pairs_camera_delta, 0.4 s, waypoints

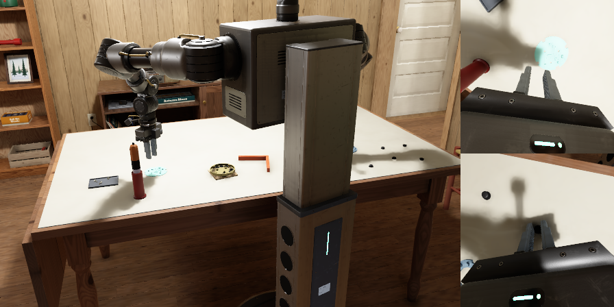R 449 39 1744, 36 93 -1, -75 28 -60, 15. L -316 3 1683, 3 92 39, 48 -36 80, 25. Base. Camera 1509, -3 -92 -39

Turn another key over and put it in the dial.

R: position x=-11 y=-37 z=-16 rotation rx=+0.0 ry=-0.2 rz=+0.4 grip=-3 | L: position x=+50 y=-14 z=+5 rotation rx=+2.9 ry=+10.2 rz=-7.8 grip=+1 | base forward=+0 left=+0 turn_left=+0.1
